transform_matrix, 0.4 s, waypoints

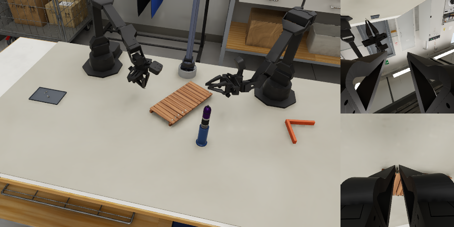R 294 -160 102, -6 17 -98, -96 26 11, 6. L 333 134 196, 34 -94 1, 91 33 26, 36. Camera 1261 138 887, -72 -12 -69, -21 98 4
right matrix: -0.270 -0.961 -0.062 0.294 -0.951 0.256 0.174 -0.160 -0.152 0.106 -0.983 0.102; gripper: 0.006
left matrix: 0.244 0.908 0.340 0.333 0.083 0.330 -0.940 0.134 -0.966 0.257 0.005 0.196; gripper: 0.036

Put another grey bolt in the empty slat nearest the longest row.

right matrix: -0.189 -0.982 -0.028 0.278 -0.933 0.170 0.318 -0.078 -0.307 0.086 -0.948 0.098; gripper: 0.002
left matrix: 0.245 0.908 0.339 0.333 0.082 0.329 -0.941 0.134 -0.966 0.258 0.007 0.196
